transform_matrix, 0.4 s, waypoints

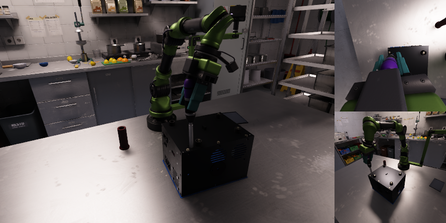R 472 -114 323, 2 -39 -92, -100 0 -2, 35. Camera 886 -369 524, -83 38 -42, 43 90 -3
matrix: -0.008 -1.000 0.022 0.472 -0.921 -0.001 -0.390 -0.114 0.390 -0.023 -0.921 0.323; gripper: 0.035

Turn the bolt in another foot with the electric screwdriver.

matrix: -0.007 -1.000 0.016 0.472 -0.923 0.000 -0.384 -0.113 0.384 -0.018 -0.923 0.318; gripper: 0.000
